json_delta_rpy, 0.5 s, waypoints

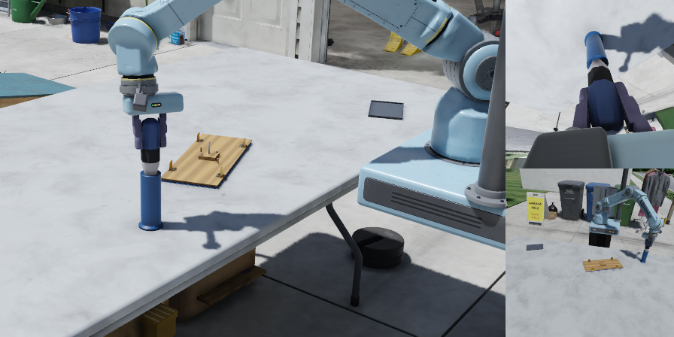R 510 446 174, -15 10 -98, -52 -85 -1, 33. Base. Camera -469 1439 680, 55 -75 -37, -80 -60 4

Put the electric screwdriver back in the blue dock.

{"arm": {"position": {"x": 0.2, "y": 0.0, "z": -1.9}, "rotation": {"roll": -0.3, "pitch": 0.1, "yaw": 0.0}, "grip": 0.00}}
